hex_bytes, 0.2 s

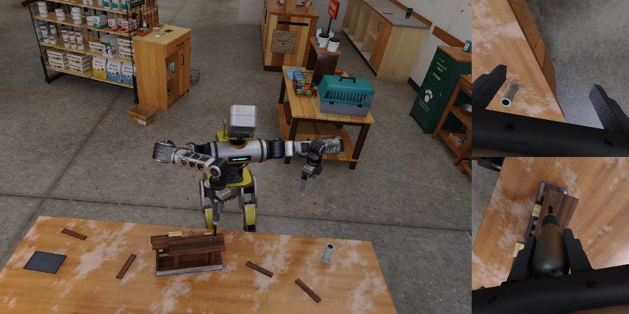R -4 1001 1022, 0 100 0, 67 0 -74, 34. L 431 1046 1273, 1 100 0, 61 -1 79, 110. Base. Camera 1346, 4 58 81, 100 -8 0

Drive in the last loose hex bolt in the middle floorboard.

7FF802804800800800C77800800800800800800000800800800
